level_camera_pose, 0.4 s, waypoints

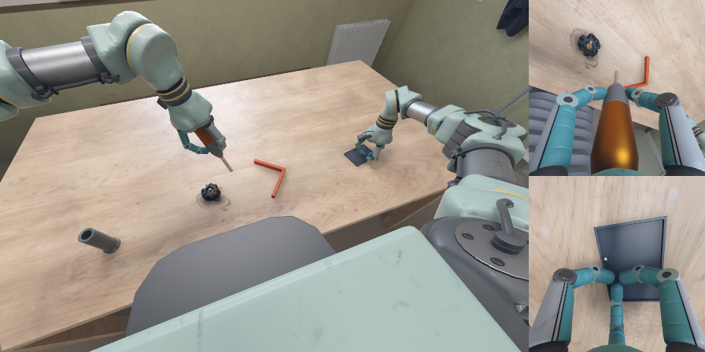R 425 591 508, -2 99 -15, 15 15 98, 9, tips 0 -12 132, 11 6 132, -11 6 132. L -137 359 354, 22 97 7, 3 -8 100, 29, tips 0 22 146, 20 -13 145, -19 -10 145. Base. Camera 1354, 0 82 57, 100 0 0
R606648377498599485515515598009t500500500i500500500m500500500 L466590338522597507503492600029t500500500i500500500m500500500 B500500500

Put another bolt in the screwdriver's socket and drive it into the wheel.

R606648377498599485515515598000t500505500i496498500m504497500 L466590338522597507503492600014t500475487i471520478m527515482
